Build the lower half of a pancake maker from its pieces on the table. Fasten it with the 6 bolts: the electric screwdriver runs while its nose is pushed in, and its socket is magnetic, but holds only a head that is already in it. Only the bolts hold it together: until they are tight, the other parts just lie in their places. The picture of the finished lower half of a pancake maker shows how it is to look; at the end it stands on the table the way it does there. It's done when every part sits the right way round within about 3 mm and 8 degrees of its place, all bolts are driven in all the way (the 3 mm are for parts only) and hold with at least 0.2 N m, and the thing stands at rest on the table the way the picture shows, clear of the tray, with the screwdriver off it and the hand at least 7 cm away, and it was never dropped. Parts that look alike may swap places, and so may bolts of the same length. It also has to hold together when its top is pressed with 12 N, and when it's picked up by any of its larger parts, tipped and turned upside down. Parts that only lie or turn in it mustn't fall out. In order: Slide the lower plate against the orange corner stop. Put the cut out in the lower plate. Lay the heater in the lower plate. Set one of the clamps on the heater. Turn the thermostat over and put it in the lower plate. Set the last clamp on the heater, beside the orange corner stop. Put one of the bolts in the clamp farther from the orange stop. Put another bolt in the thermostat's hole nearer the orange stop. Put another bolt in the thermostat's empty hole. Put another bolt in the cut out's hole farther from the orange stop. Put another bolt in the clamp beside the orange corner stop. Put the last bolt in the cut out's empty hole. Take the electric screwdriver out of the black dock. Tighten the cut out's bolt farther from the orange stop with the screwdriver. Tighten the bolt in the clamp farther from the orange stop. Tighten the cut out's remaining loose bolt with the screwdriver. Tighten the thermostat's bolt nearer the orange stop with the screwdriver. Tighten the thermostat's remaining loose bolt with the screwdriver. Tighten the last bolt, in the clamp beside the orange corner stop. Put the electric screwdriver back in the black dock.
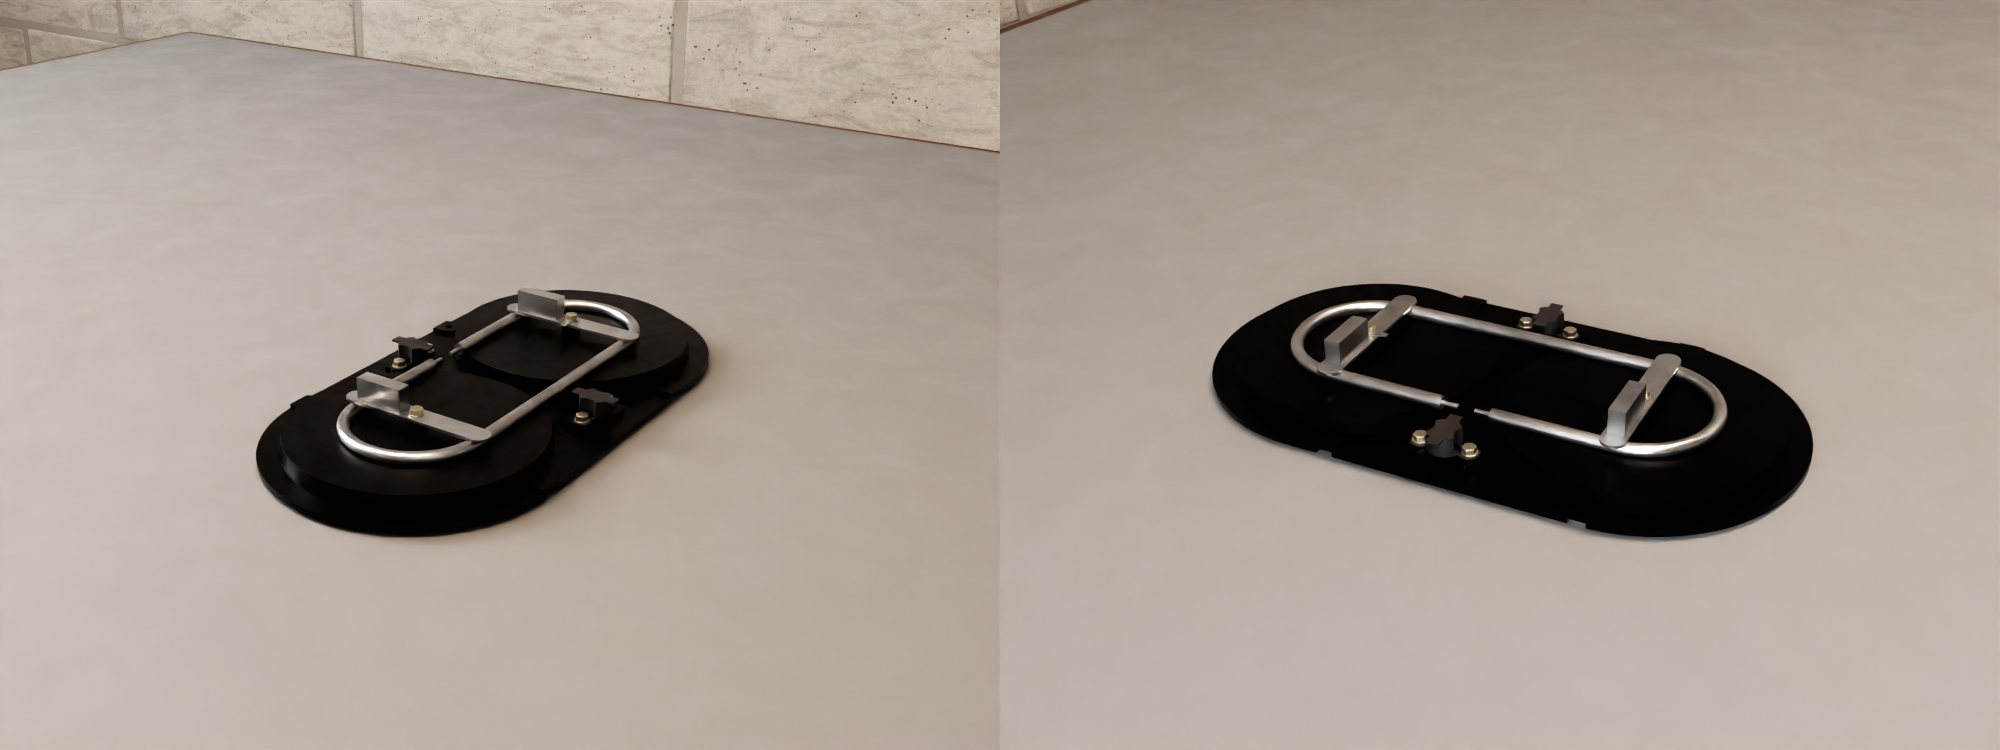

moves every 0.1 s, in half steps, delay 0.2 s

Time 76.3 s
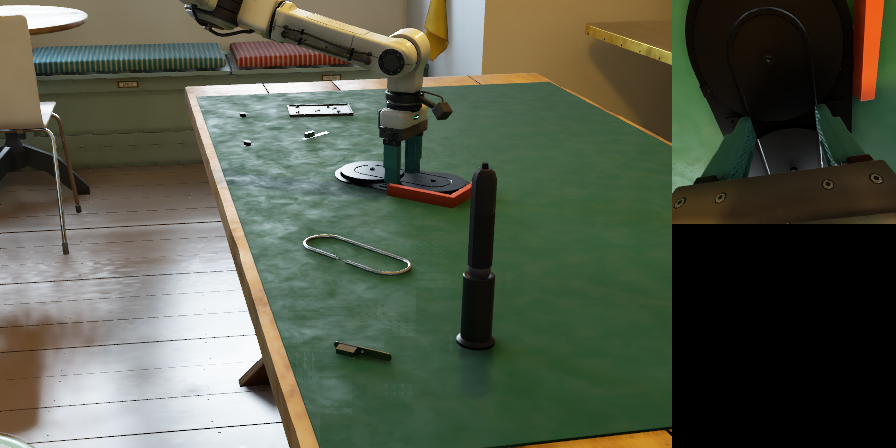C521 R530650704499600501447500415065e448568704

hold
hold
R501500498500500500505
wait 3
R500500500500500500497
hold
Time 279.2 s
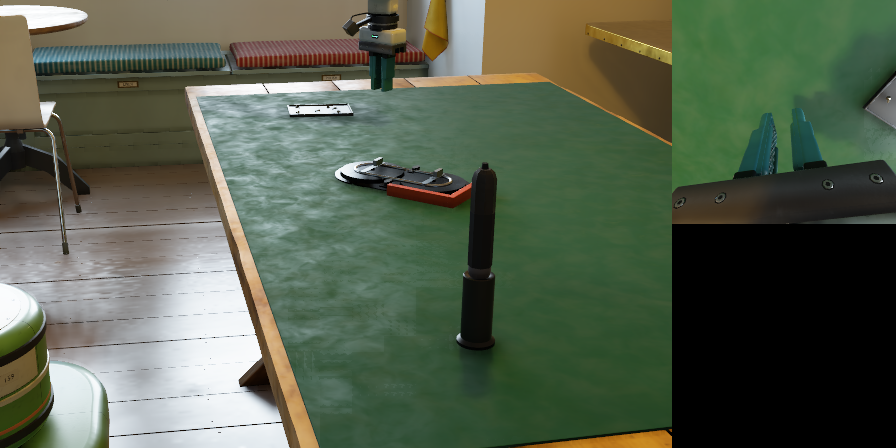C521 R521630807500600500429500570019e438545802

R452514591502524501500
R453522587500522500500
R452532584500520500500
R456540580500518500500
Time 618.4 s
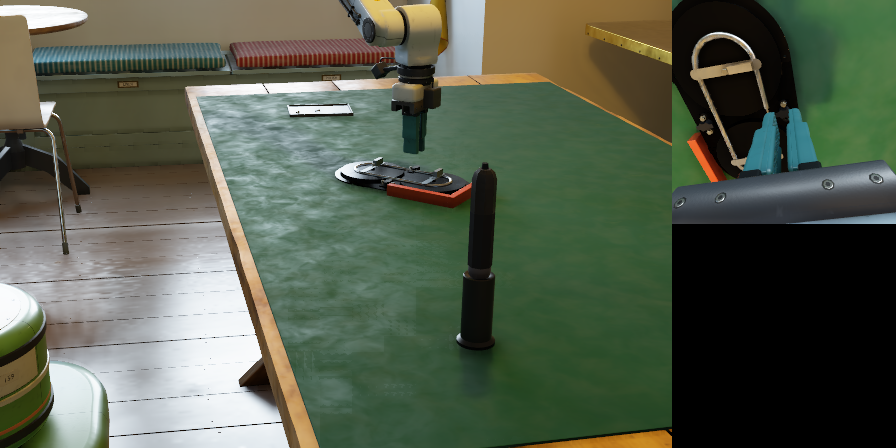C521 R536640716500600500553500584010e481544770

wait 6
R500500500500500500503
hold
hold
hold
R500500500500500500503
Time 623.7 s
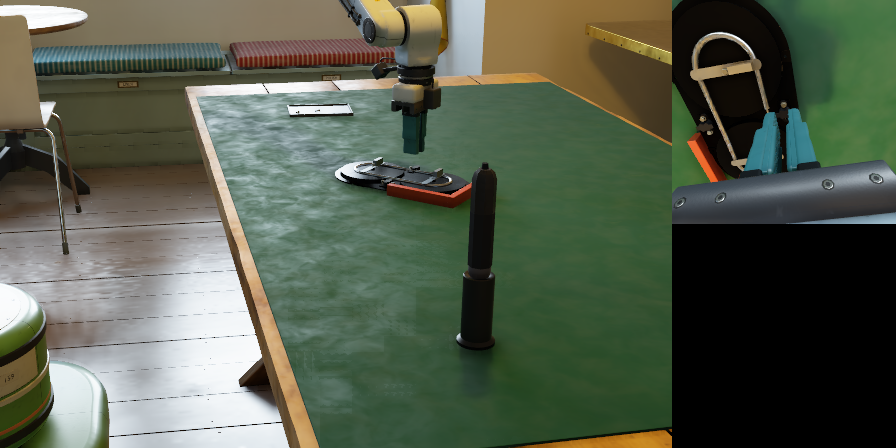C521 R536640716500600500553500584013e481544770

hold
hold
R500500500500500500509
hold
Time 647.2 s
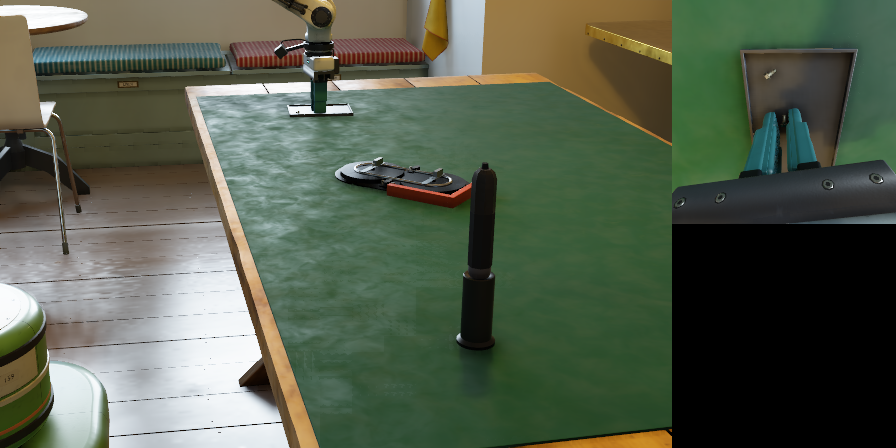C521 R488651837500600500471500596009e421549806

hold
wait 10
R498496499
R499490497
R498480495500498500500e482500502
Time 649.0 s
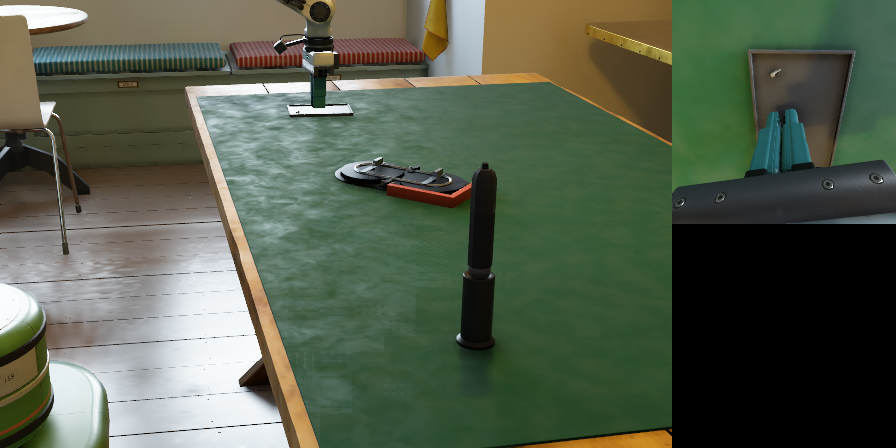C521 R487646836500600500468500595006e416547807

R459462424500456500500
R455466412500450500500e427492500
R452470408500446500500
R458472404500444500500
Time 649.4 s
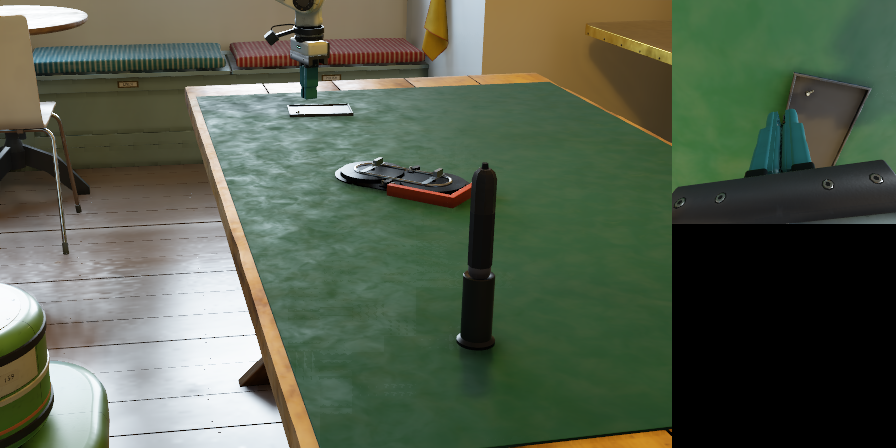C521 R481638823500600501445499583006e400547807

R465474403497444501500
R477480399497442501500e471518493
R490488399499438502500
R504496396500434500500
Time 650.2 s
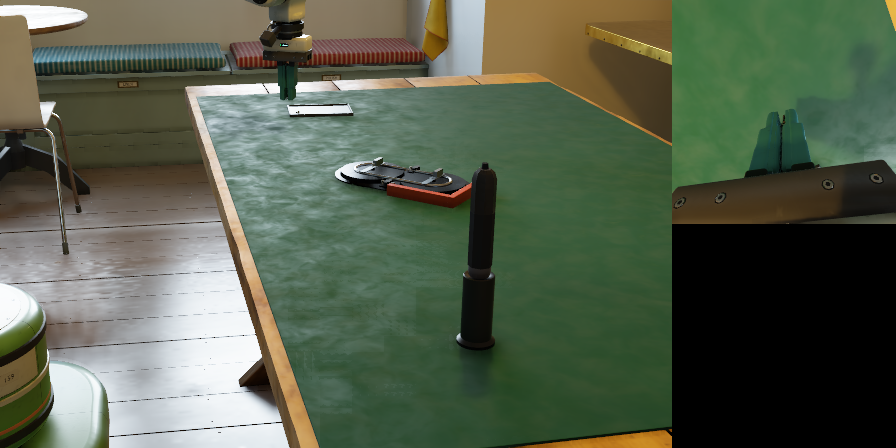C521 R474631782500600501401500510006e395557804

R569528426500442500500e586568473
R577534434498446499500
R582536438498448499500
R583536442500450500500
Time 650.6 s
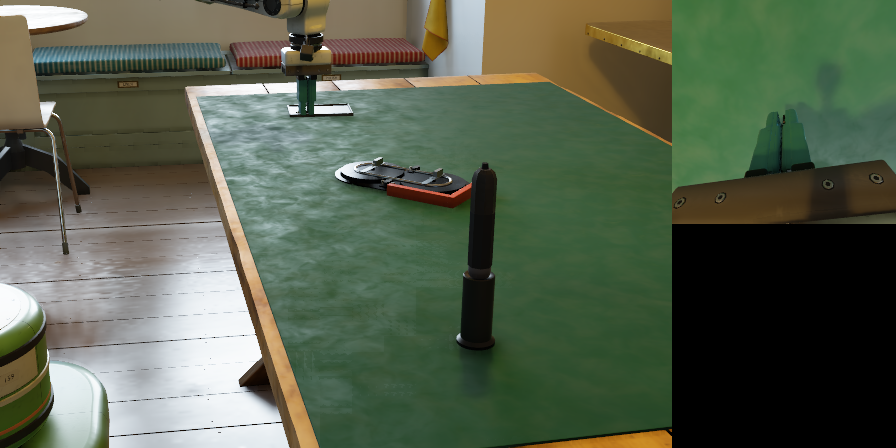C521 R486636767499600501404500472006e408568801

R581534441500452500500
R569534450501458498500
R553534463501466498500e550540459
R533528476501478498500
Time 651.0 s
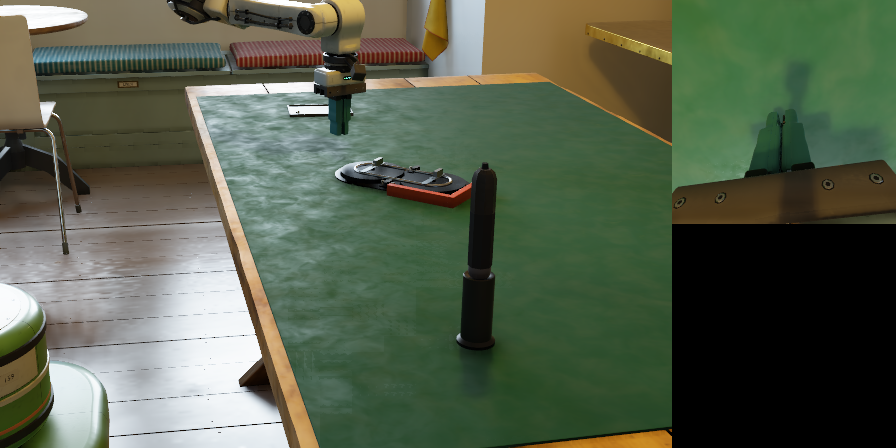C521 R505644753499600500423499437006e430581791

R518524488500490500500
R506516496
R503510499
R500504500501500498500
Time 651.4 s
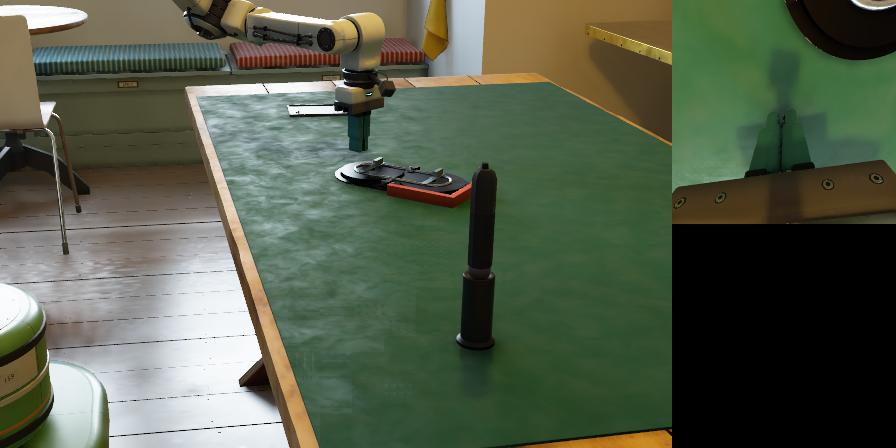C521 R511650749499600500432499427006e435585787

R499502502
hold
hold
hold
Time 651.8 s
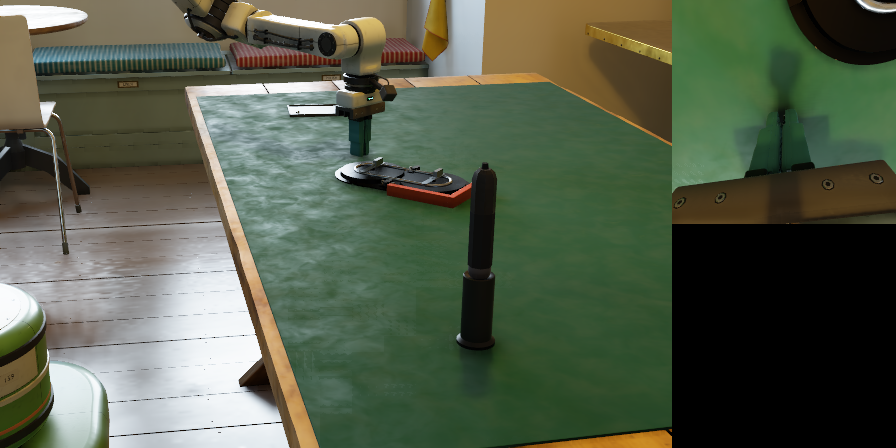C521 R511651749499600500432500427006e435586786

R500498500500500500508
hold
hold
hold
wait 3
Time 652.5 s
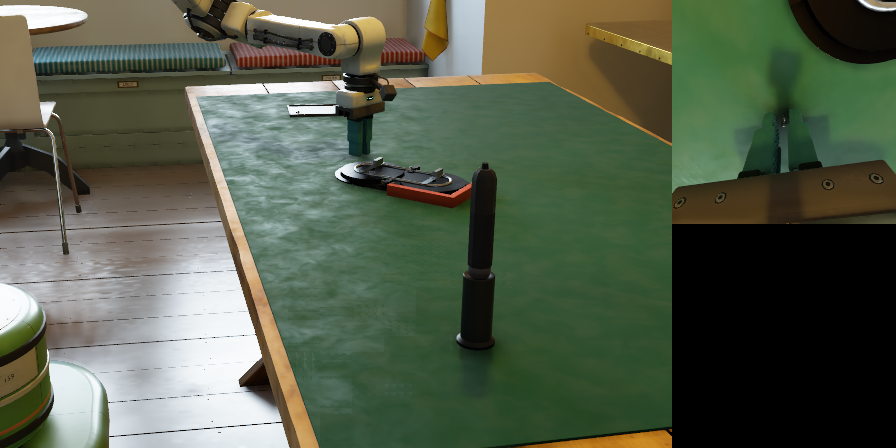C521 R511651749499600500432500427014e434586786

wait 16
R500498500497500497500
R500494500492500493500
R499492497482500480508
R501492498466500465500
R501492498457500455500
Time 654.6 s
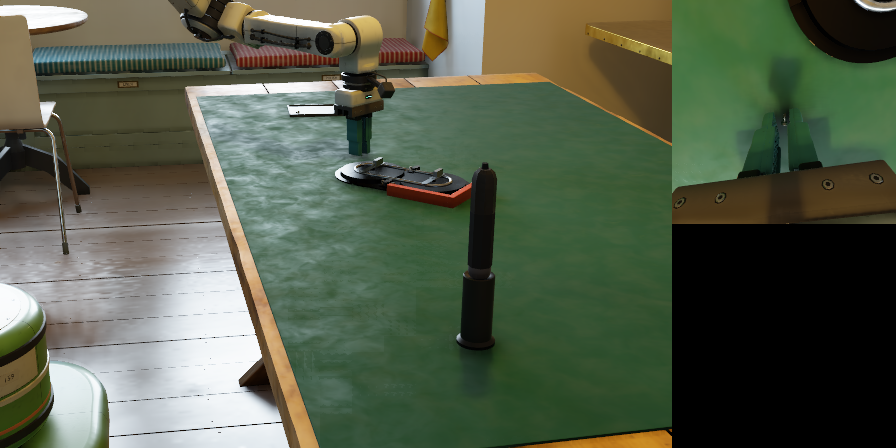C521 R511650749506600494432500427014e429587787

R503490499454500452500
R503492497453500450500e383548465
R503494499451500449500
R501492498453500450500
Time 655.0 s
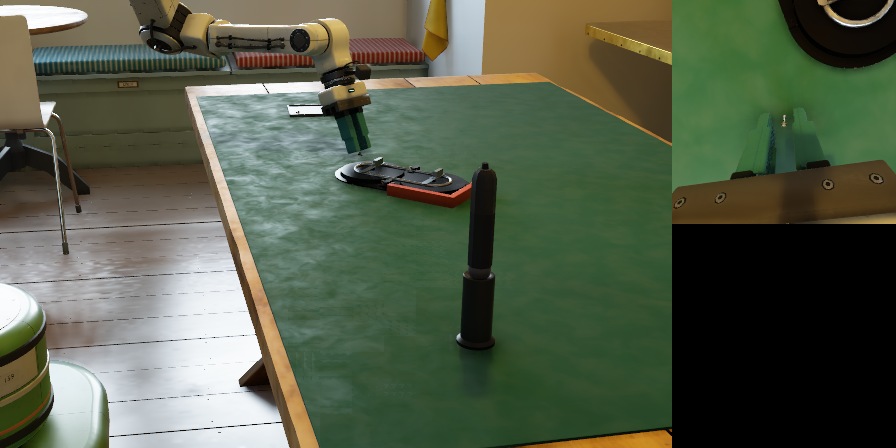C521 R511649748533589468432499427022e411593786

R501492498452500451500e433530457
R501494498457500455500
R502494501467498464500
R500496500479500477500
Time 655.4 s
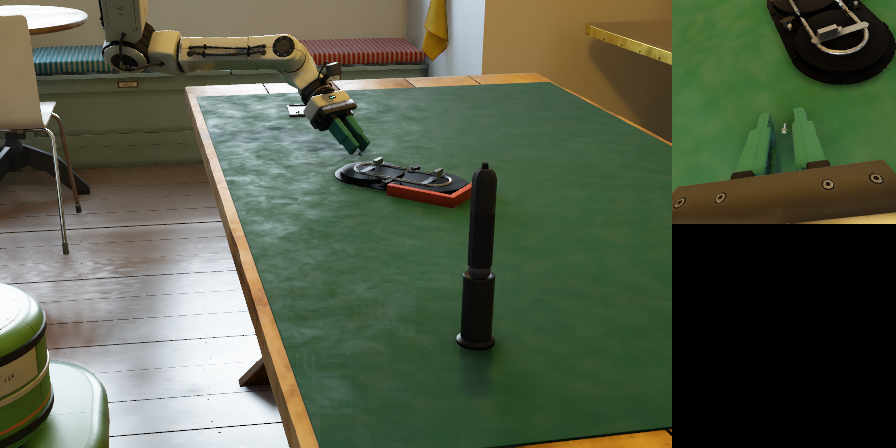C521 R512648748562552441432499427022e390603775

hold
hold
R500498500
R500498500500500500500
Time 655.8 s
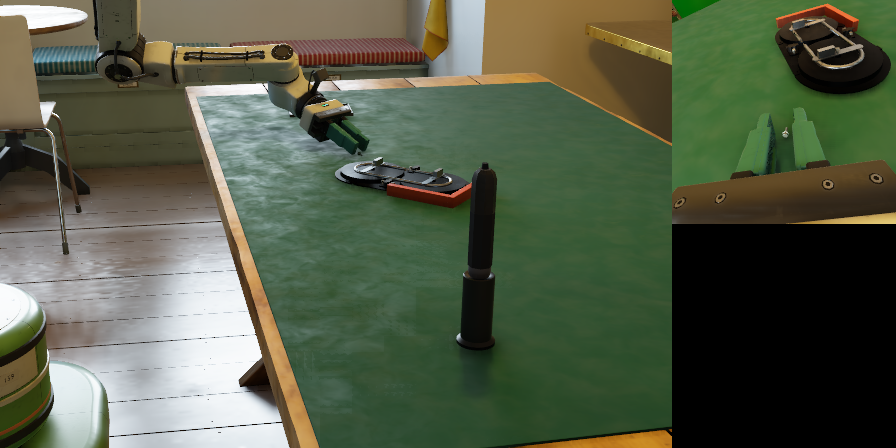C521 R512647748567539437432500427022e389605771

hold
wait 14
R500502500500504500500
R500504500500514500500
R501506498500524500500
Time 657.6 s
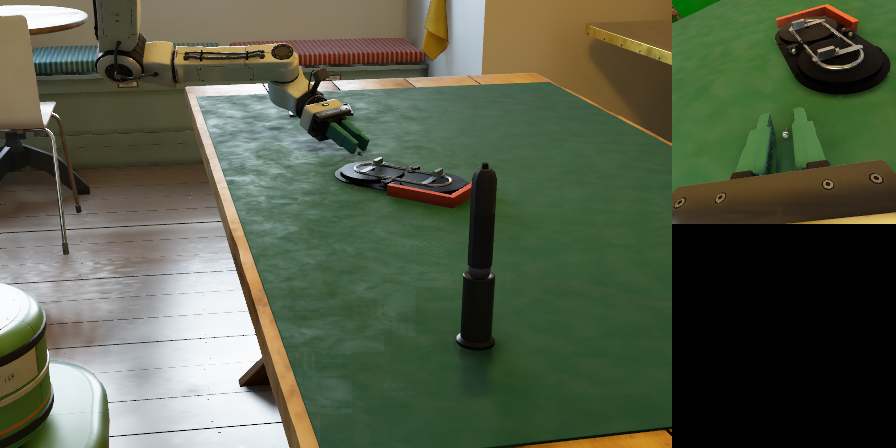C521 R512647748567539437432500427022e390605771

R501508498500528500500
R501506498500522500500
hold
hold
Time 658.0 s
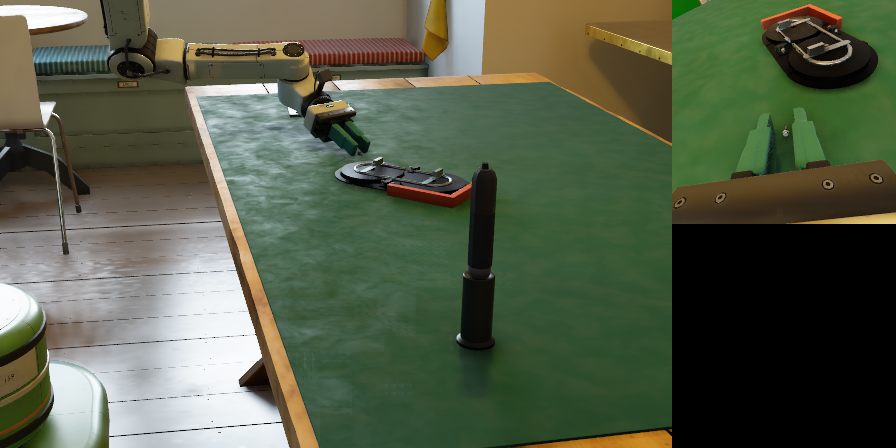C521 R512648748556539427421500439022e398603775

hold
hold
hold
R501500498500500500494
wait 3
R501502498500500500494
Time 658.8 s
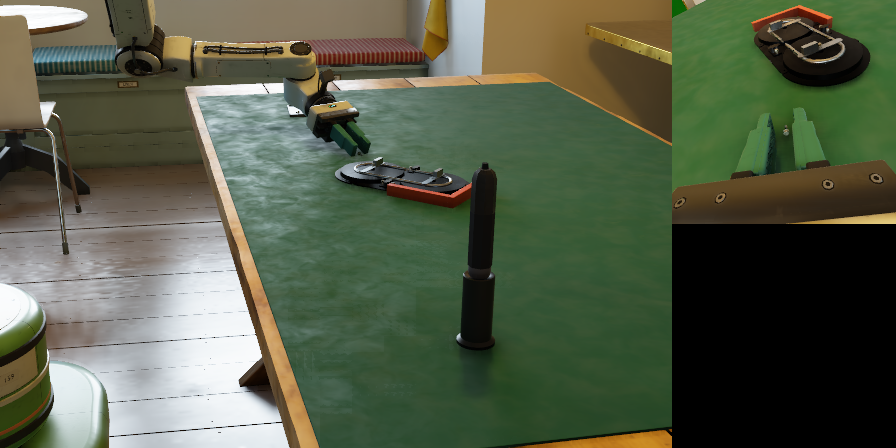C521 R512648748554539426419500441022e398603776

hold
R501500498500500500497
hold
R500500500500500500497
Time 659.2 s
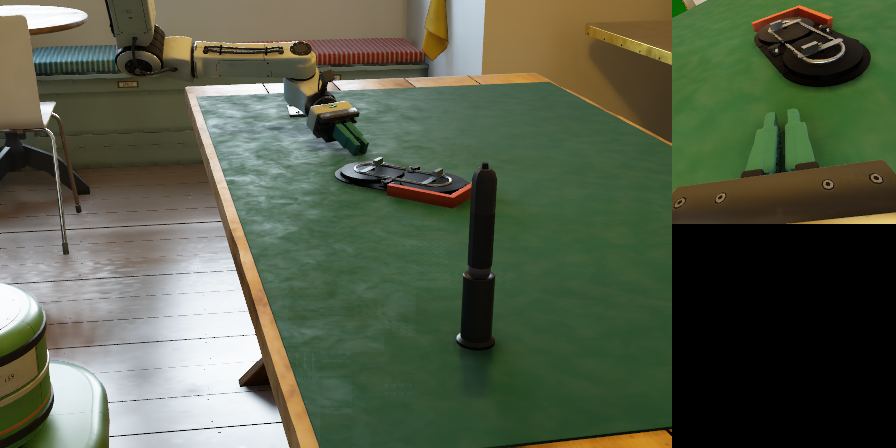C521 R512648748554539426419500441007e398603776

hold
hold
hold
hold
hold
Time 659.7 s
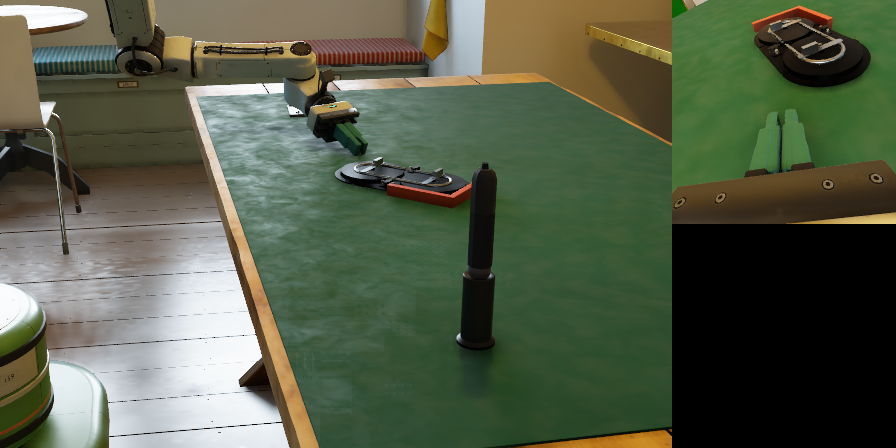C521 R512648747554539426419500441006e398603776

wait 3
R501496498
R501488498502500501500
R501478498503500503500
R501472496508502507500
R505468487518504514500
R509466478531506521500e522452549
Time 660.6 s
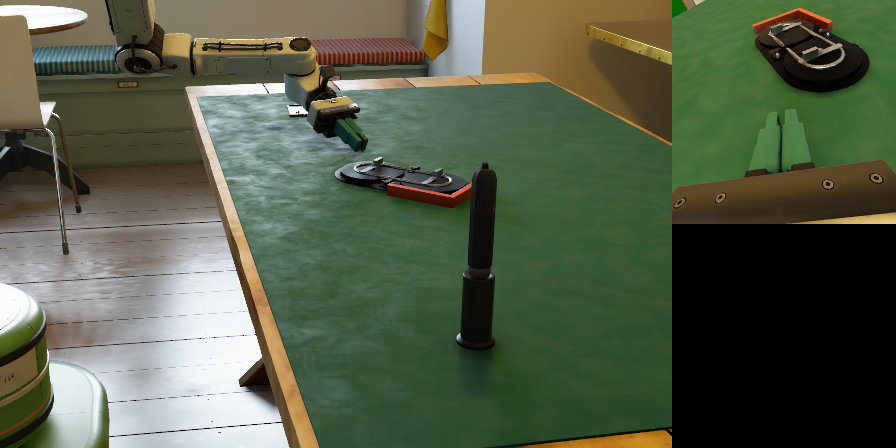C521 R512645747554541426419500441006e398602777

R514468469543508527500
R521472463552510533500
R524476460557512535500e619424548
R527478457558514533500
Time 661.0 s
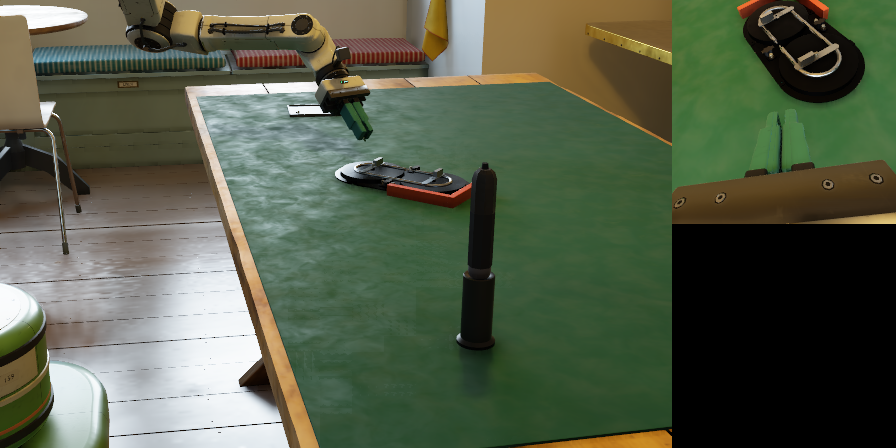C521 R515638741538570440416500446006e408588790

R532480450554524527500
R537484444546534520500
R543490433538548513500
R544496425531558508500
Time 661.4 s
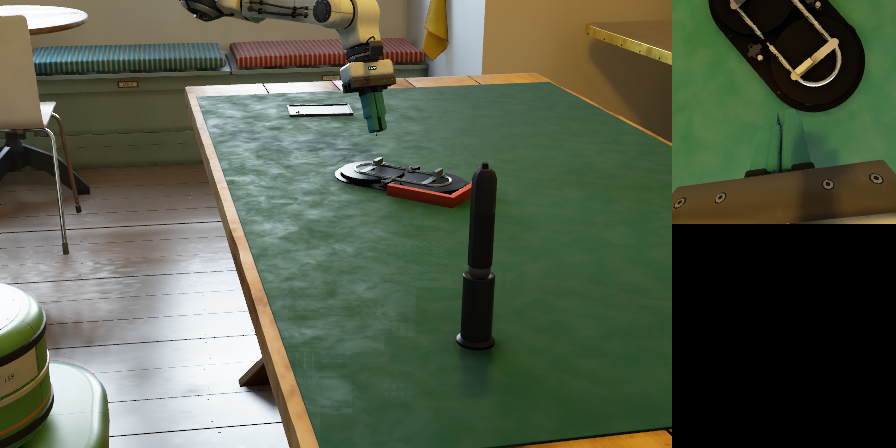C521 R521635733516592465409500458006e431576794

R551498419526564504500
R553500418523566501500
R552506415522568498500e605472406
R550512416523564496500
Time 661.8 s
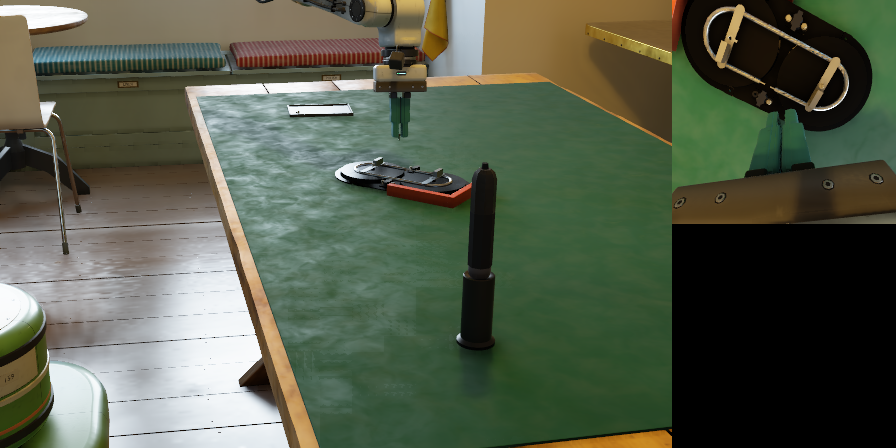C521 R531634717500599483400500499006e462564783

R545514423520556493500
R539516434516546491500
R527514453511534494500
R517510468508522497500
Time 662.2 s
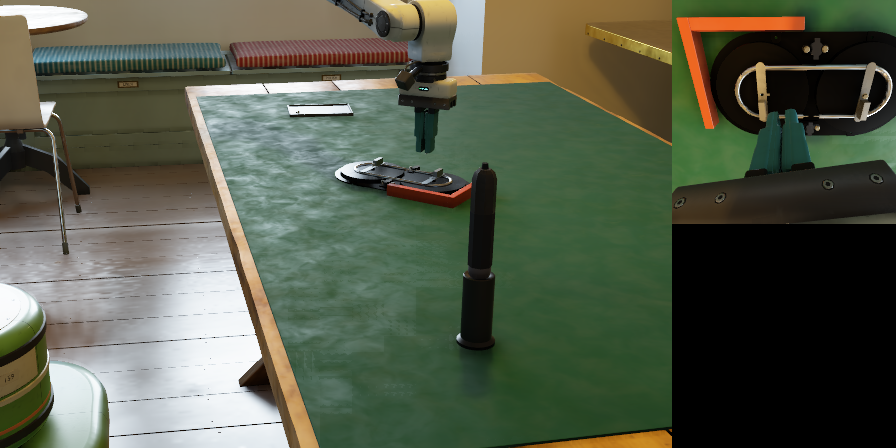C521 R541636701499600499409500541006e481559763

R508504486503510497500
hold
hold
hold
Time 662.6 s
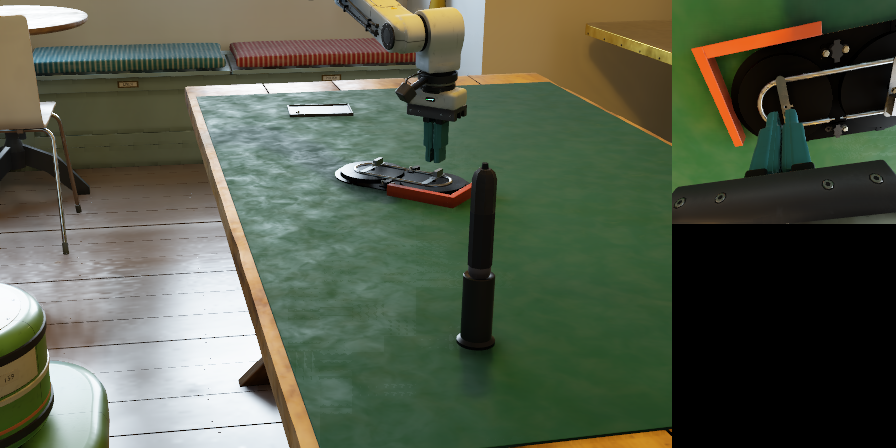C521 R545638695502600504416499554006e487558754

hold
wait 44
R499504497502500505500
R496510494506500511500
R495516492512500518500
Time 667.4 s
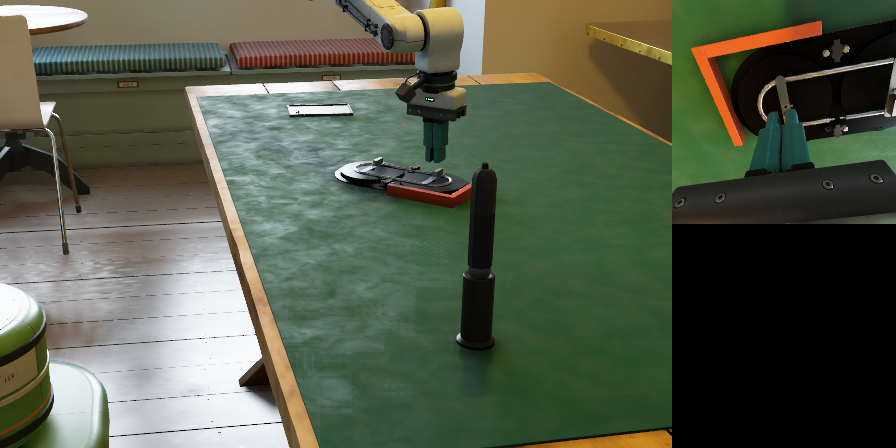C521 R544638695502600504415500553006e487558755

R495520492517498524500
R495520492515498523500
R495516492512500518500
R495510496507500509500
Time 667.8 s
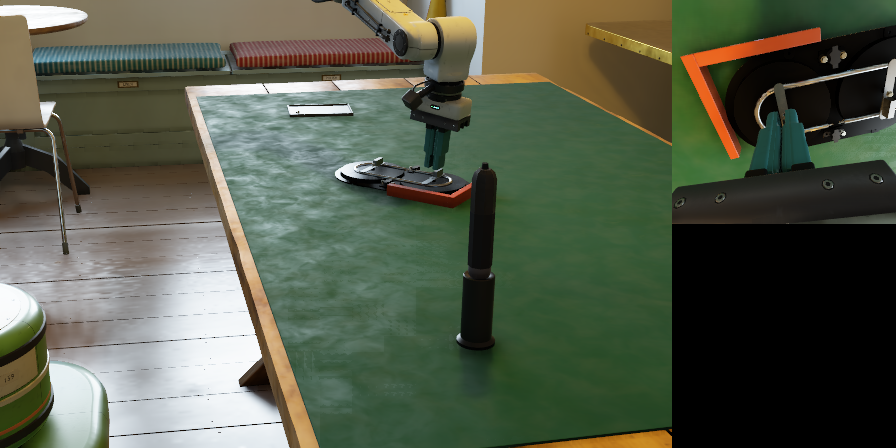C521 R544642694490599511416486552006e491558745

R497506497
R499504502
R499504502500500500500
R499504502
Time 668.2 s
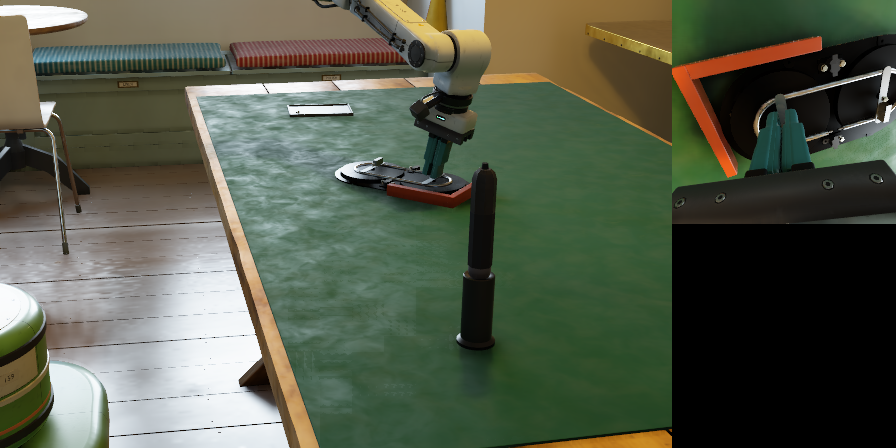C521 R543644693482597516418476551006e493559738

hold
hold
R500500500
R501502498
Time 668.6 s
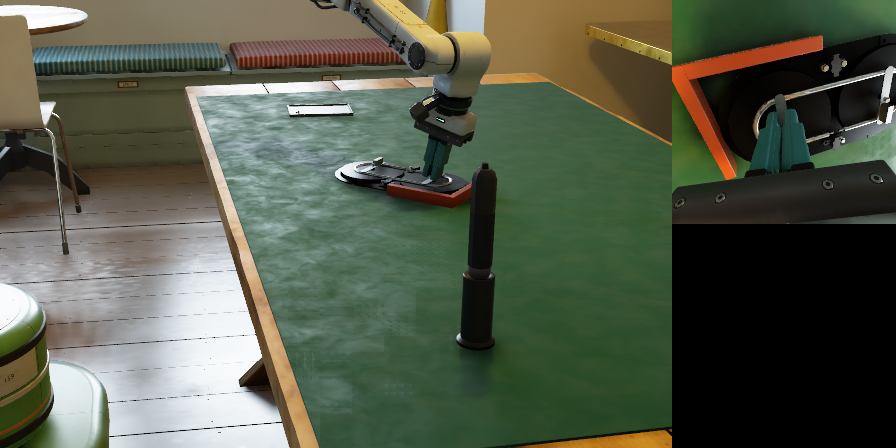C521 R543645693481597516418476551006e493560737

hold
R500500500496500494500
R499500502489500483500
R499502504485500477500
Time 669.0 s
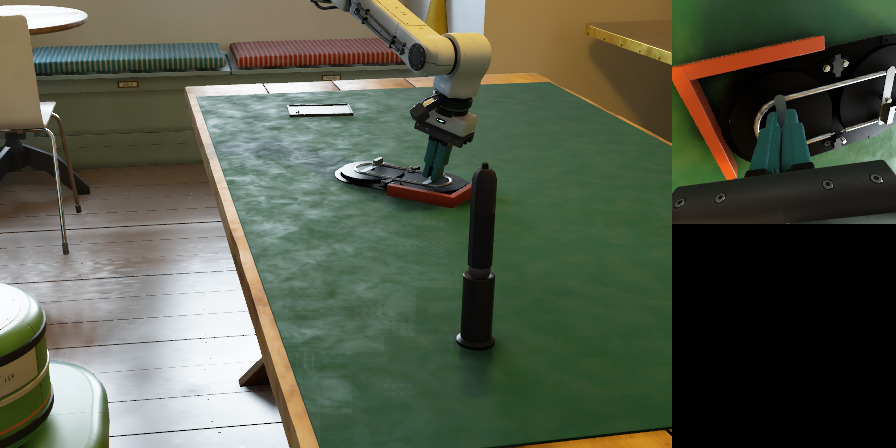C521 R543646693482597516417476551006e492560738

R497502501485502477500
R498500499491502486500
R498498499496500494500
hold
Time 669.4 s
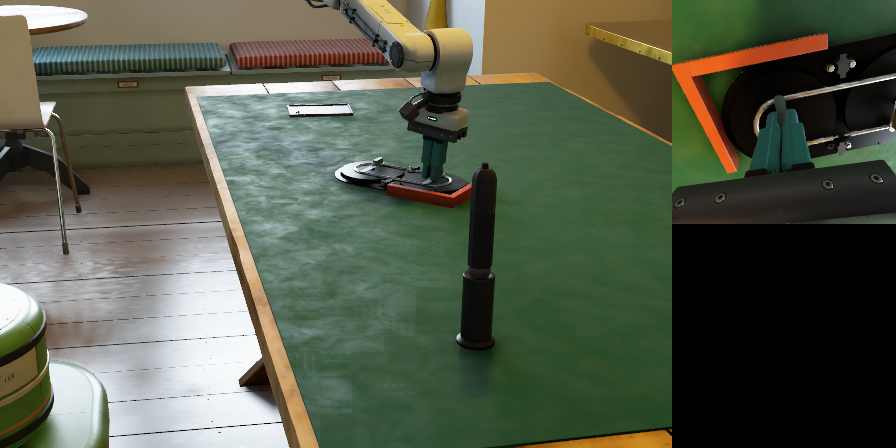C521 R543646693497600507416493553006e488561749

hold
R500500500
R500500500498500499500
R498500499497500497500
R498500499496500494500
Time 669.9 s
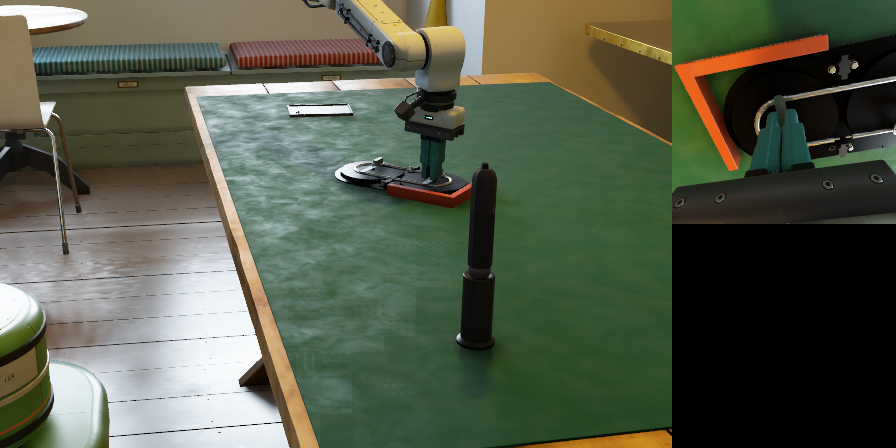C521 R543646693498600506415495553006e488561750

R500502500496500494500
hold
R499502502
hold
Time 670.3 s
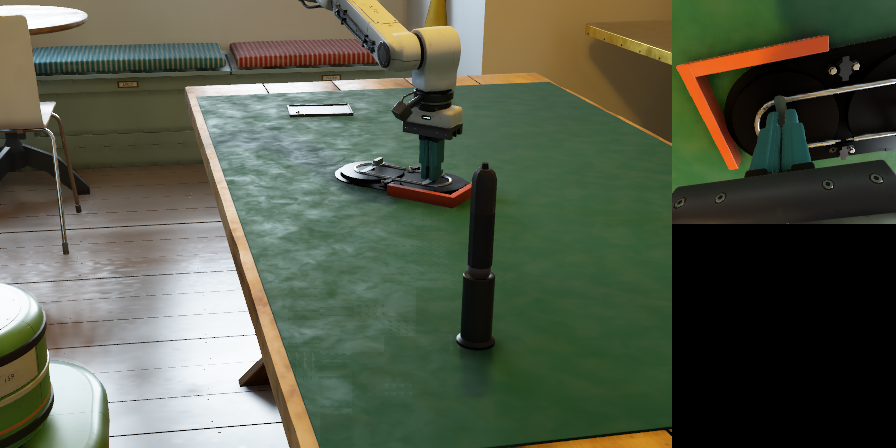C521 R543646693501600503415499553006e487562752

hold
hold
hold
hold
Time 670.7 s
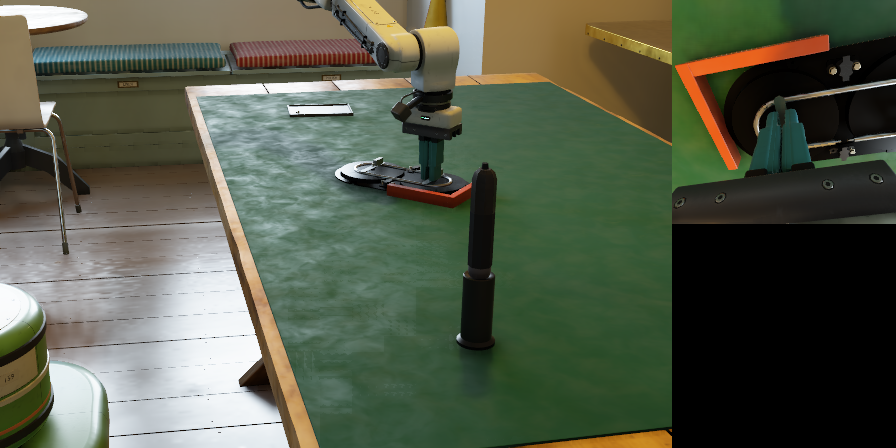C521 R542646693501600503415499553006e487562752

hold
hold
R500500500500500500505
hold
hold
